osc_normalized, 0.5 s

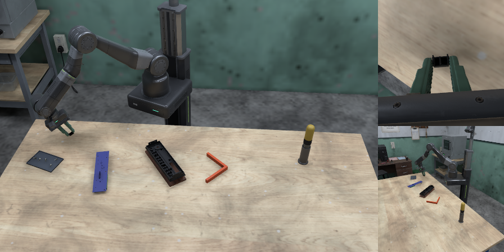R 511 -244 49, -31 30 -90, 70 -57 -43, 24. Base. Camera 1584 1017 1344, -68 -37 -64, -46 89 -2

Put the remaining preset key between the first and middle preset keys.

[-0.023, -0.018, -0.014, 0.377, -0.435, 0.103, 1.00, 0.000, 0.000, 0.000]
